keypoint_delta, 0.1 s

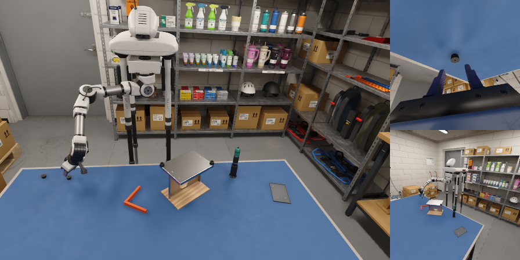R -650 876 975, -50 84 23, -36 4 -93, 46. Base. Camera 1700, 3 50 87, 100 -7 0

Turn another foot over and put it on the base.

R503524501480487503478483504 B500500500
